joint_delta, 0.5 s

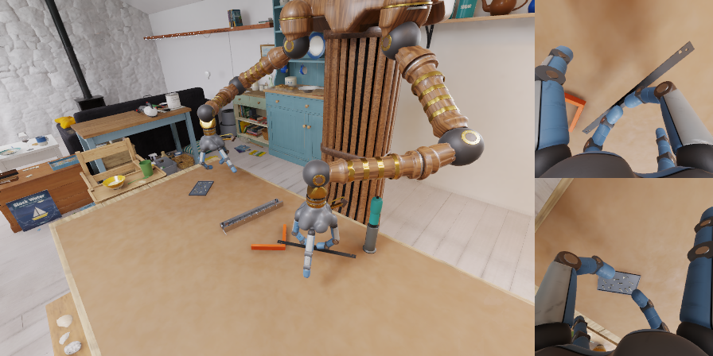R joints 85 64 -107 114 60 -86 29, 520 -436 140, 0 0 -100, 100 8 0, 48, tips 0 -34 163, 144 0 159, 0 34 163, -140 0 163. L joints 60 55 -100 101 54 -88 -21, 617 270 90, 0 0 -100, -42 91 0, 11, tips 0 15 163, 117 0 176, 0 -16 163, -117 0 176. Torso joints 456. Base. Camera 1161 658 737, -59 -65 -49, -71 70 -7

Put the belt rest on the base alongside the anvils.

R501500499500499501500501t500500500i503500498m500500500r494500494 L378533462513526532294489t500496497i498500501m500506496r501500501 B500500500
